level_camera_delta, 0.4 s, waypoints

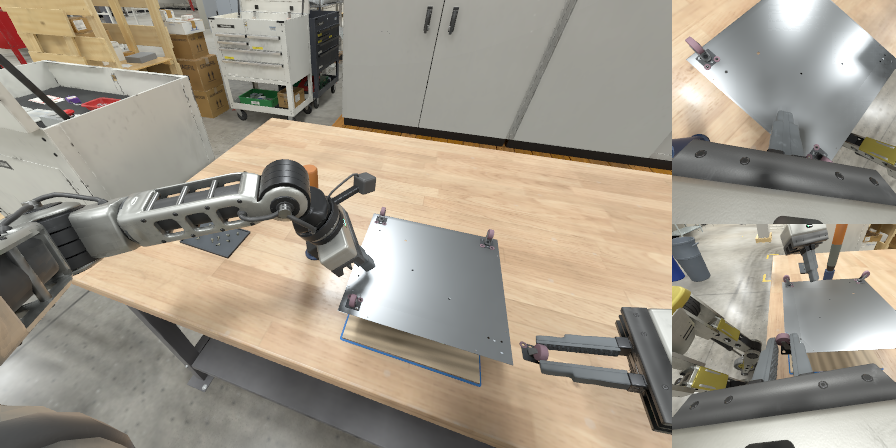R 259 341 136, -85 43 31, 26 -17 95, 18. L 54 372 305, 56 82 11, 19 0 -98, 0. Base. Head 19 43. Camera 509, 0 68 74, 100 0 0

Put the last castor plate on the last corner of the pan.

R500500500500500500491 L499512500500500500500 B500500500
